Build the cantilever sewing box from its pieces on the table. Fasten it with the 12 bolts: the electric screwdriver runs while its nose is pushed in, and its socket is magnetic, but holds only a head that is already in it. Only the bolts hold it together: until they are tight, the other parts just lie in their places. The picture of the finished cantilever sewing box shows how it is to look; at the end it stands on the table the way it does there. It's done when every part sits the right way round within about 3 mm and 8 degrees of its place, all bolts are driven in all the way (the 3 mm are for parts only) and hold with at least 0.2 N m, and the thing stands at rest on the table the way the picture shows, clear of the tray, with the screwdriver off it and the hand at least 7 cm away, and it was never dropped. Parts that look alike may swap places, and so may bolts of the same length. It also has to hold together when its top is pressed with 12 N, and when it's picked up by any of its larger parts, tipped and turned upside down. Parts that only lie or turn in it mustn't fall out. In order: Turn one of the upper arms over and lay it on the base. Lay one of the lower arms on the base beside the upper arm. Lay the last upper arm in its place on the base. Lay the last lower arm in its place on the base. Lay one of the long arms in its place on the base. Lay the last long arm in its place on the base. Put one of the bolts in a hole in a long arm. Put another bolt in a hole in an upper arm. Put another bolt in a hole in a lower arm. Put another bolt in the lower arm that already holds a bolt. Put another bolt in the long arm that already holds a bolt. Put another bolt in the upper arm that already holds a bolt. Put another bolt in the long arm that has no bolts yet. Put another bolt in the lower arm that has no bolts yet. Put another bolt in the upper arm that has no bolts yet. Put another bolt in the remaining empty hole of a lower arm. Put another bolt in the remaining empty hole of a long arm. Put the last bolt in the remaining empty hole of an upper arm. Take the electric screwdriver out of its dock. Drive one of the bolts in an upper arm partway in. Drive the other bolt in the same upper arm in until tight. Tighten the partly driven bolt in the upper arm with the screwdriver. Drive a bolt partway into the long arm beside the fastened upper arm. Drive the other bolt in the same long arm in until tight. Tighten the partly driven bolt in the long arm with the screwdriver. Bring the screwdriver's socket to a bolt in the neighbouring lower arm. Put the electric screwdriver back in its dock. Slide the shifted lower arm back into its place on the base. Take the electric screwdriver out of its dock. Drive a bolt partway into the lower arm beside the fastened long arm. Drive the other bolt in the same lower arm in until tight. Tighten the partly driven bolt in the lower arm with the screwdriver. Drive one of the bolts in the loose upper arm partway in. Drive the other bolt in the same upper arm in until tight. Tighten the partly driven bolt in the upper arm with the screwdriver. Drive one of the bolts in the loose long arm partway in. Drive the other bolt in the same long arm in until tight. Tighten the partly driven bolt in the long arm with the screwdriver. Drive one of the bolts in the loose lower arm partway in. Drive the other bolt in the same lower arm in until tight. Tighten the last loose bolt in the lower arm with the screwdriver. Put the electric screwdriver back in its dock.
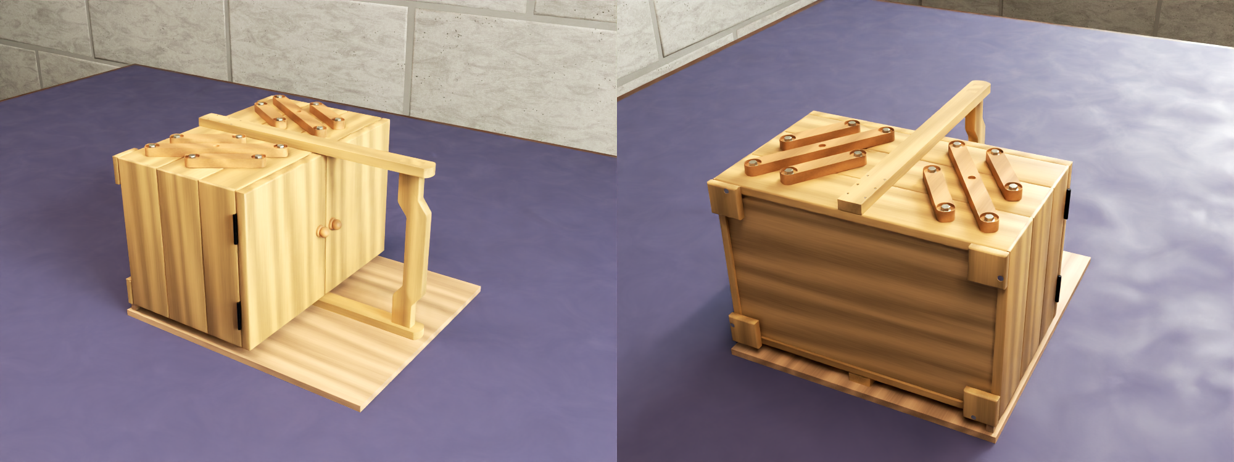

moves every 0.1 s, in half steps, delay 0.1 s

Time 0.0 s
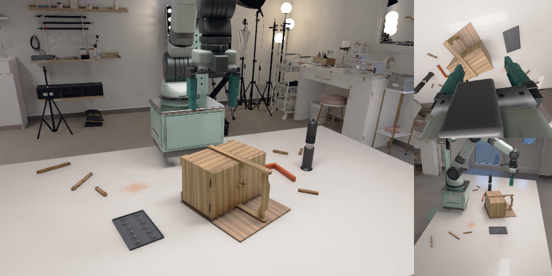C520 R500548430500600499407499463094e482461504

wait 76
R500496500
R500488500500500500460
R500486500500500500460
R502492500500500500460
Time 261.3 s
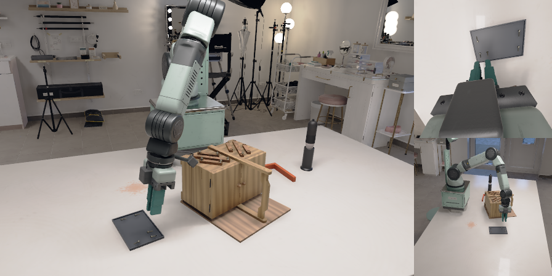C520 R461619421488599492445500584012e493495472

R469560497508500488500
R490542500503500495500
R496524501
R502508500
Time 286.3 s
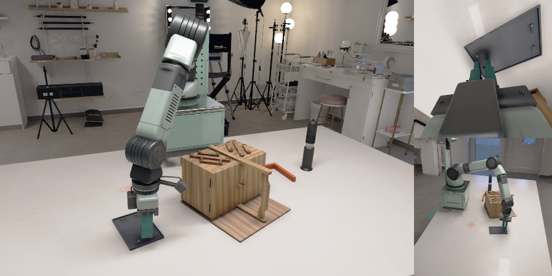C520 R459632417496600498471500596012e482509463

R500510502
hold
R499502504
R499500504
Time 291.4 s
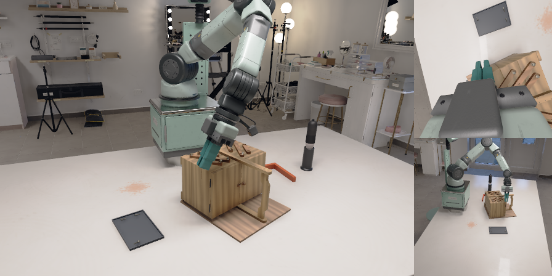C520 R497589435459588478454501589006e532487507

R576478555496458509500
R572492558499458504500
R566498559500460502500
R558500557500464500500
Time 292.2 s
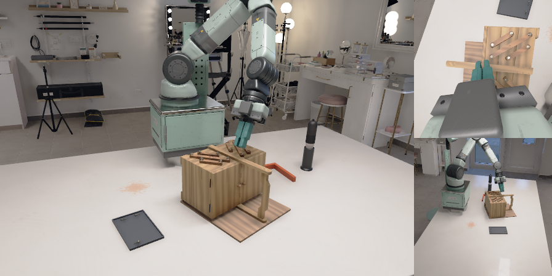C520 R521585456471585455417500555006e536478540

hold
R500500500500500500500
hold
hold
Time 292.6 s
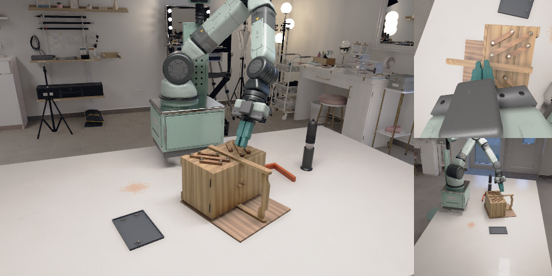C520 R522584457472585456416500554006e536477541

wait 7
R500500500498500500500
R503500503495500505500
R507500511486500511500
R513502522469498525500
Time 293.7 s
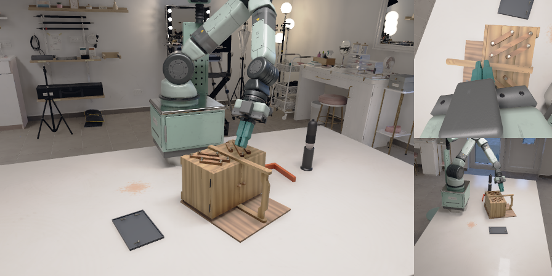C520 R522584457470584454416500554006e537479542

R520502533453498537500
R525502537444496543500e567700680
R528504541440496544500e532712663
R522508534444496543500
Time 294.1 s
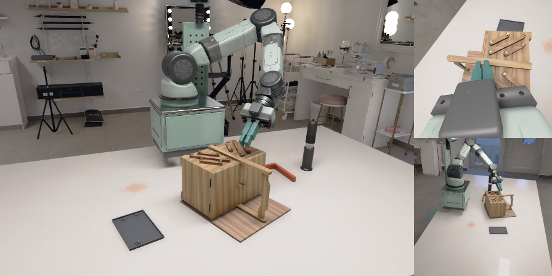C520 R526585463454557432416496553006e552508572

R518512527450496540500
R509510514465498526500
R504506507479500515500
R500504502493500506500
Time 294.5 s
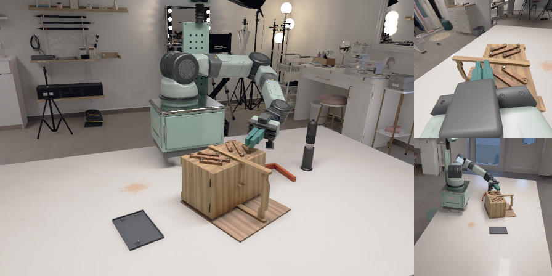C520 R530587469446516417416492553006e550548593

R500506500
hold
hold
hold
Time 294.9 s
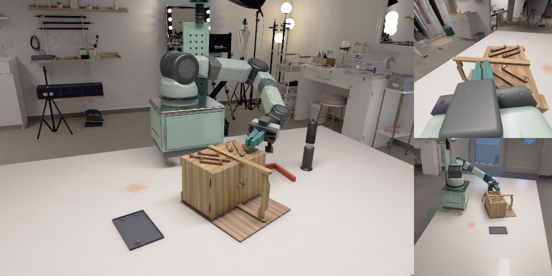C520 R530587469446512417416492554006e549552593

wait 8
R500502500
R500506500
R500506500
R500504500
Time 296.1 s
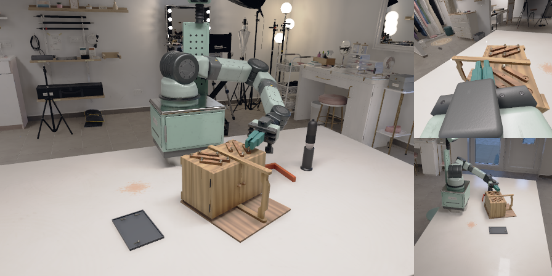C520 R530588469446512417416492554006e549552593

R500504500
R500504500
R500504500
R500504500
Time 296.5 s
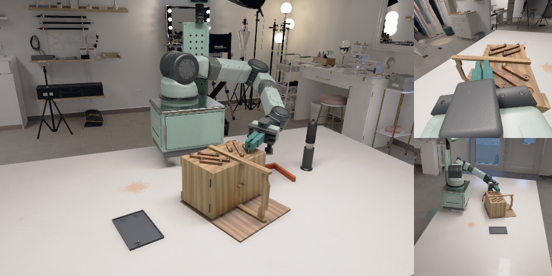C520 R530589469446512417416492554006e549553593

R500504500
R500504500
hold
R500502500
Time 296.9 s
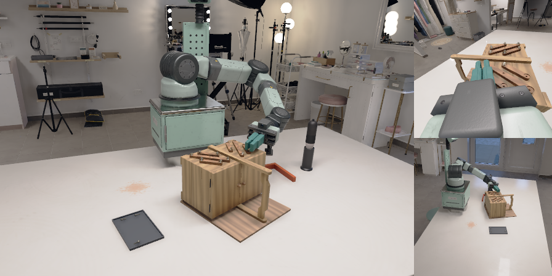C520 R530590469446512417416492554006e549553593

hold
hold
hold
hold
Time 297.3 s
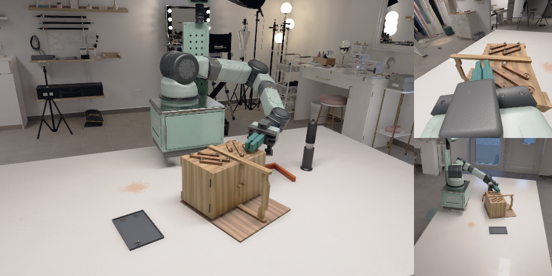C520 R530590469446512417416492554006e549553593

hold
R500500500500500500515
R500500500500500500508
hold
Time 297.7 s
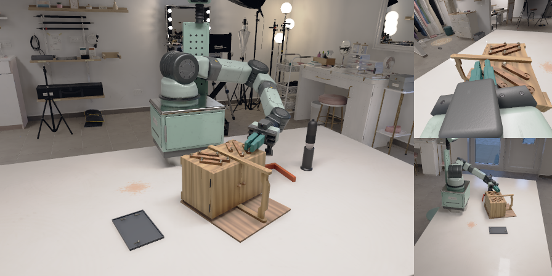C520 R530590469446512417416492554017e549553593

hold
hold
R500494500
R500486500
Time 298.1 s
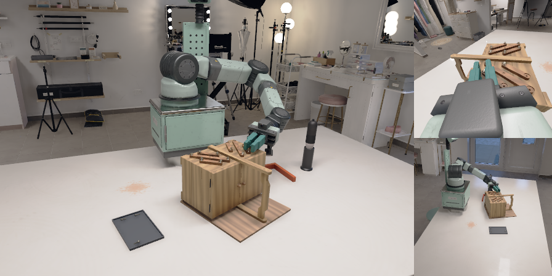C520 R530590469446512417416492554014e549553593

R502468500
R499452496502500500500
R488450484507502496500
R475458471512504491503
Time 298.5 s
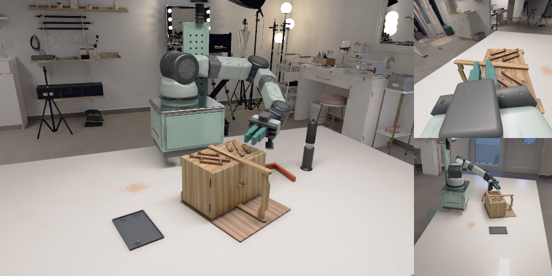C520 R530582468446514417416491554014e550549593

R457478456519506485500
R443494445526506480500
R432504442532506477495
R428508444531508475500
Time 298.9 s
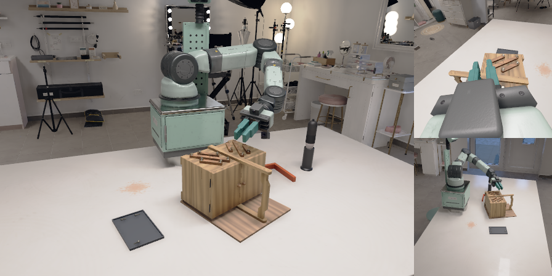C520 R519579458445534423417493556017e555530581

R423508448531508475500
R420510452531506475500
R419518457531506475500
R417528459531508475500
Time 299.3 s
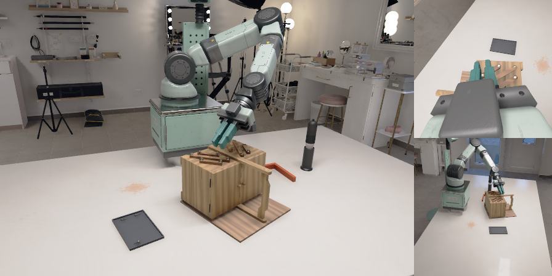C520 R503581448450560437419494559012e553502552

R416542463529506475500
R419554469527506475500
R423560478525506476500
R427558484524506478500
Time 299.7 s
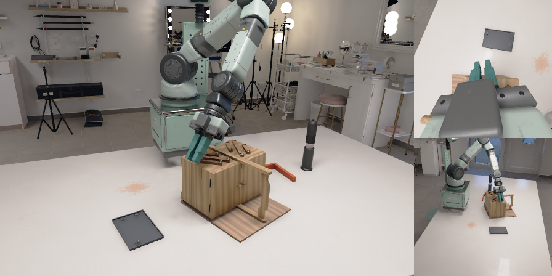C520 R485591440460580455421496562012e535483518

R426556488522504479500
R430554489522504479500
R429552493522504479500
R429552495522504479500
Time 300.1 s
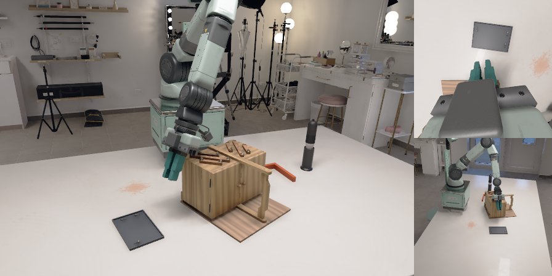C520 R470603438472591470423498564012e509478493

R426552498522506479500
R423554503522506479500e345526447
R424558507522504479500
R424566509521504477500
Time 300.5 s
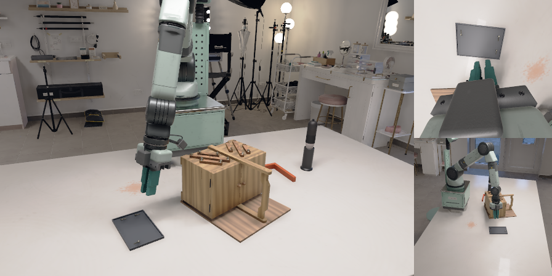C520 R454614438486598486425499566012e477481479

R440566507516504482500
R462562504510502490500
R484546502505500495500
R494526501
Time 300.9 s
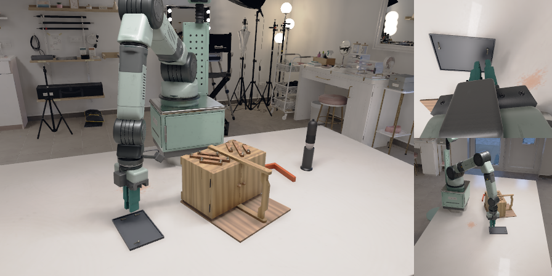C520 R444628439496600497426500567012e452493472

R497514503
hold
hold
hold
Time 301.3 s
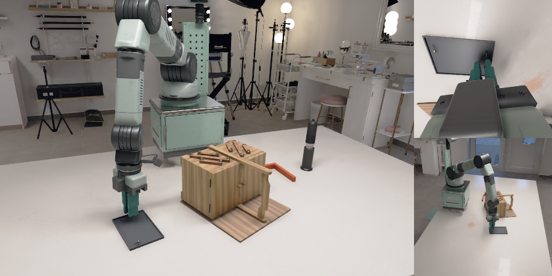C520 R443630439497600497426500567012e450496470

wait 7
R502504502495496503500
R505510505491490506500
R506514507491492506500
R503514503
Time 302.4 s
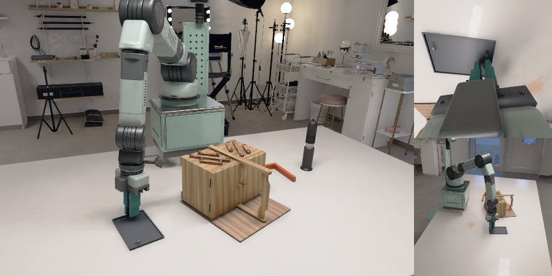C520 R444632439494600493423500564012e453496470

R500510500
R502504498
R503500497
R505500495
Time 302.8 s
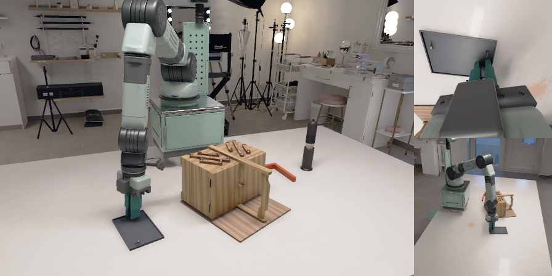C520 R444634440494599491423501563012e454498469

R505500495
R505500495
R503502497
R502504500
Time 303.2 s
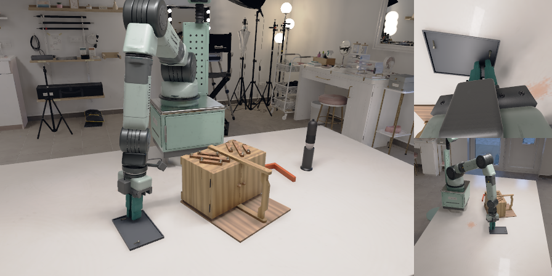C520 R445634438494599491423501563012e455498468

R500506500
R500506500
R500506500
hold
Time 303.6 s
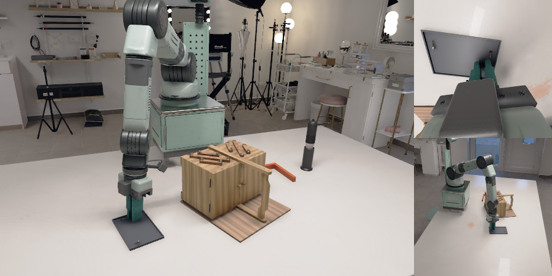C520 R446635439494599491423501563012e455499468

R498502500500500500488
hold
hold
hold
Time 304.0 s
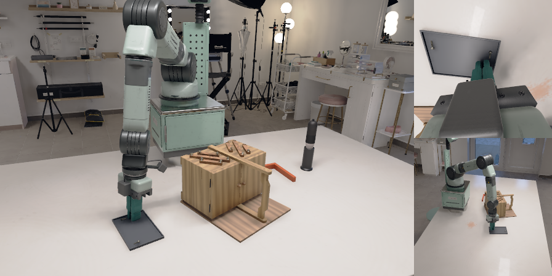C520 R445635439494599491423501563006e455499468

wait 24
R502498500
R502494500
R502478500
R502454500
R515432495497500503500
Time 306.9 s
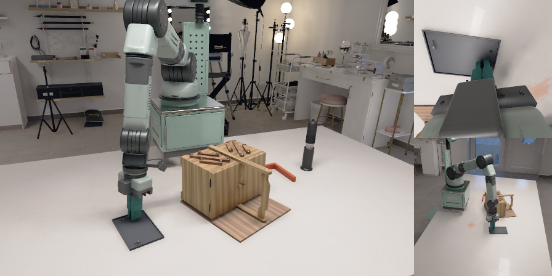C520 R446633439494599491423501563006e456497469

R542422486492500508500
R570416484487500513500
R589416484483500516500
R594418489479500517500
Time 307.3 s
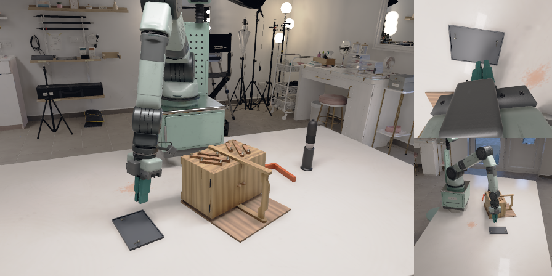C520 R454617436489598485423500563006e469484476

R590422498479502517500
R584426510479506517500e639468588
R573428525482514518500e625476599
R562426537482522518500e610480609
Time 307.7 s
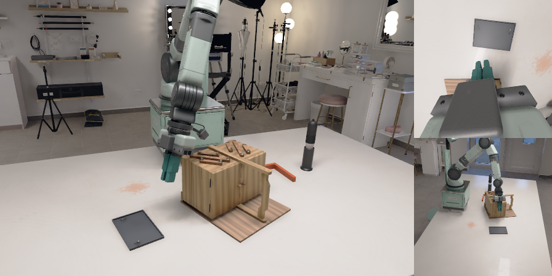C520 R473600436477593471424501565006e499475491

R556428557485528516500
R558430583489534513500e569476626
R561446607494536510500
R560468622497536507500
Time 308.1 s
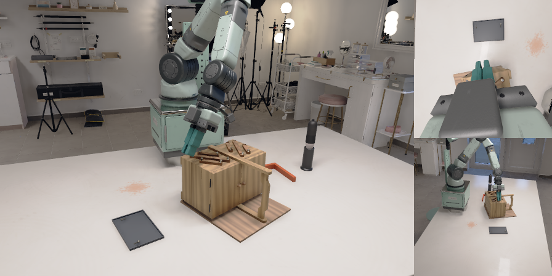C520 R486585448461586468438501578006e518470516

R555492627500536502500
R548510622502534500500e512494571
R534518595502526500500
R519520559502516502500
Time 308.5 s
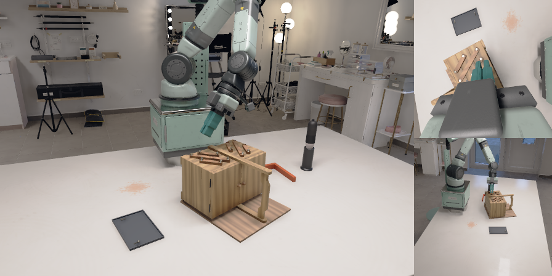C520 R497581474452585477460502591006e524467537

R509518529
R504510509502502500500
hold
R500500500
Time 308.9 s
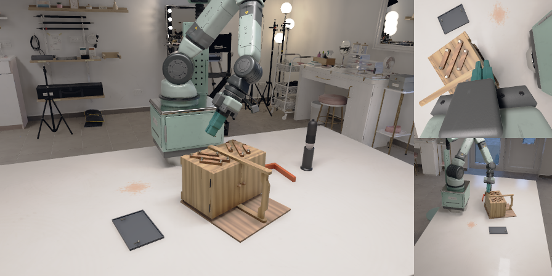C520 R500584482450585481466501594006e526468540

hold
hold
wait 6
R504500501497500505500
R509498504495500513500
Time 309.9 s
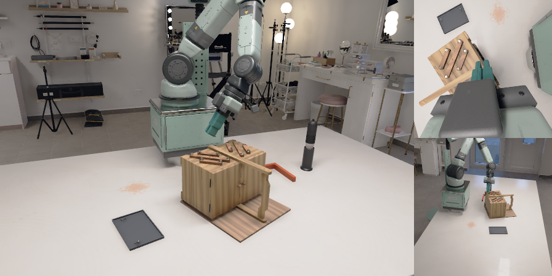C520 R500584482450585481466501594006e526468540

R520500508489500533500
R534502513481500551500
R543506517476500567500
R547508518473502574500e604664571
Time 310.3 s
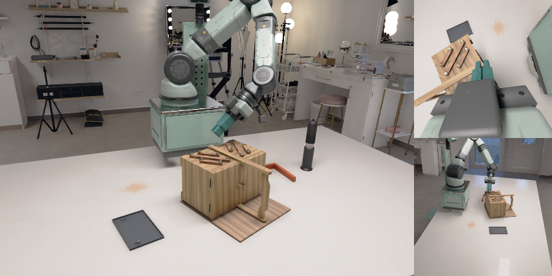C520 R505584484429565473466501594006e539480550

R540512516473502572500
R529512512476500565500
R516510507484500547500
R509506502492500526500
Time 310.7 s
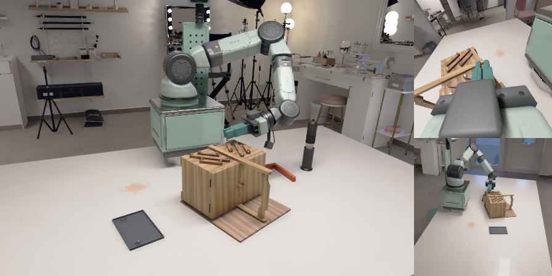C520 R513586486408517466466502594006e557514562

R502504502496500511500
R500504500498500502500
hold
hold
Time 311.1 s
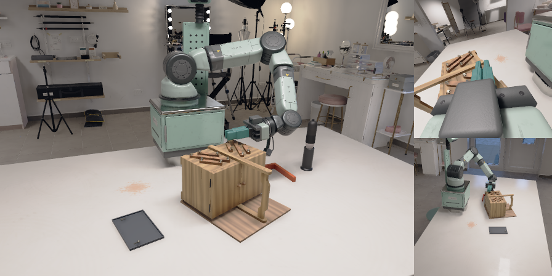C520 R513587487406509466466502594006e559524563

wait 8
R500502500
R502504500
R502506500
R500506500
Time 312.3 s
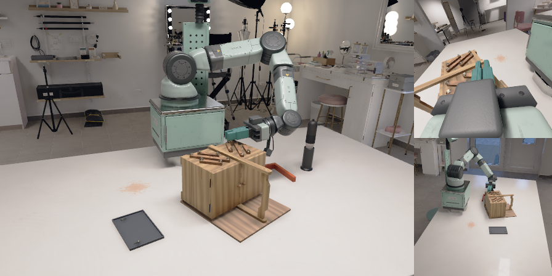C520 R514588487406510466466502594006e559524563

R500506500
R500504500
R500504500
R500504500
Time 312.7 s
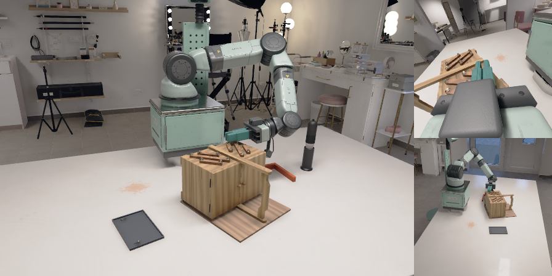C520 R514589487406510466466502594006e559525563

R500504500
hold
R500502500
R500502500
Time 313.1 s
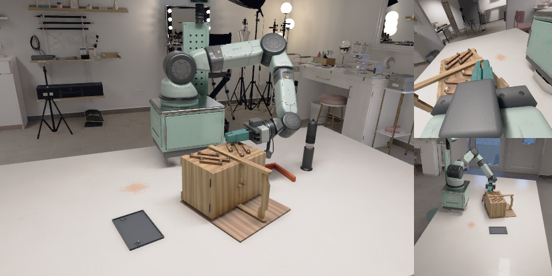C520 R514590487406510466466502594006e559525563

R500502500
hold
hold
hold
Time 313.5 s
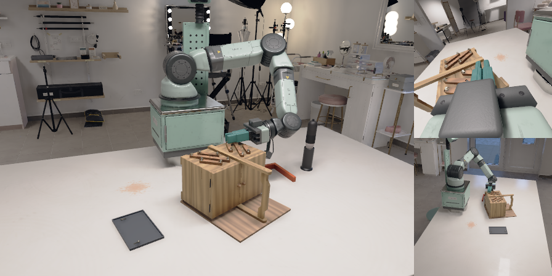C520 R514590487406510466466502594006e559525562

hold
hold
R500500502
hold
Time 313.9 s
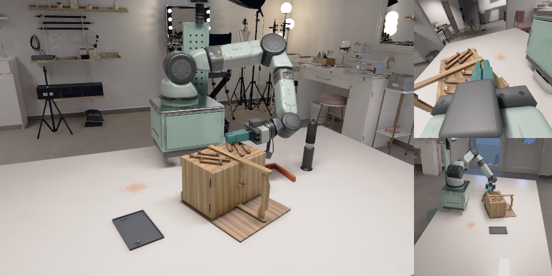C520 R514590487406510466466502594006e559525562

hold
hold
hold
hold
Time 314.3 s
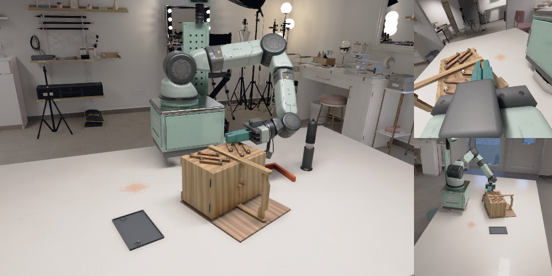C520 R514590487406510466466502594006e559525563

hold
hold
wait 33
R500500500500500500514
R500500500500500500508
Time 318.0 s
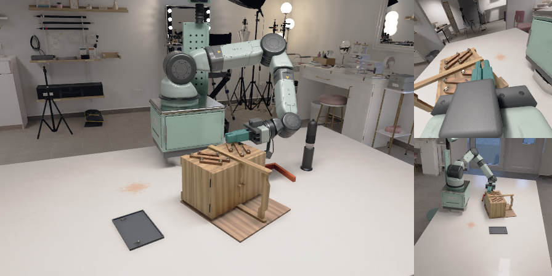C520 R514590487406510466466502594006e559525563

hold
hold
hold
hold
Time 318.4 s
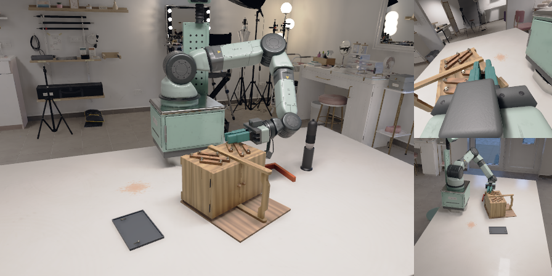C520 R514590487406510466466502594014e559525563

hold
R500494500
R500484500
R500464498
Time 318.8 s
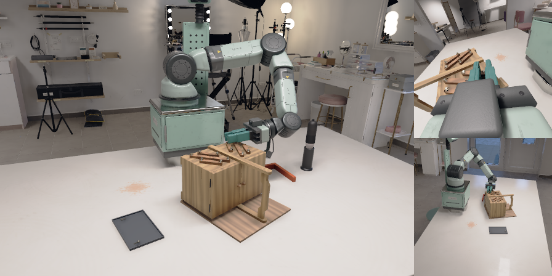C520 R514589487406510466466502594014e559525563

R496448493501500496500
R491452477505500487500
R485466460511500475503
R475486442514500462500
